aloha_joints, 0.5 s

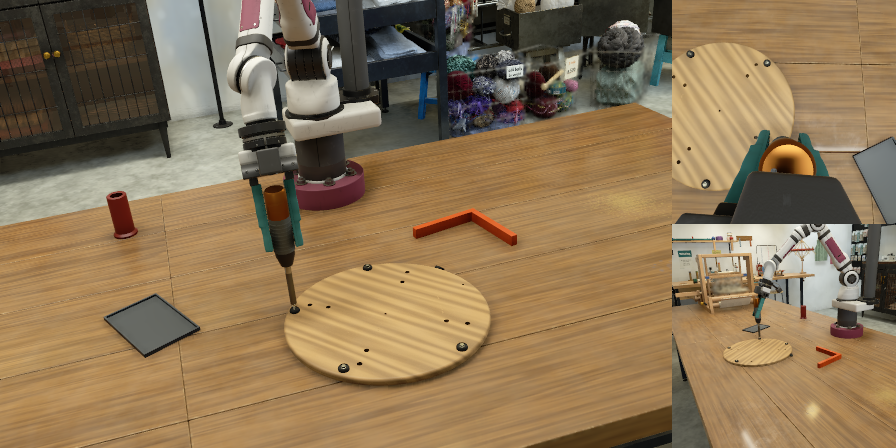R joints 24 27 108 14 28 -44, 446 -160 141, 40 -1 -92, -8 -100 -2, 32. Camera 1395 -280 634, -88 19 -45, 25 96 -10
[0.417, 0.477, 1.887, 0.239, 0.487, -0.776, 0.41]

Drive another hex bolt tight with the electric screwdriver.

[0.419, 0.481, 1.891, 0.248, 0.480, -0.783, 0.00]
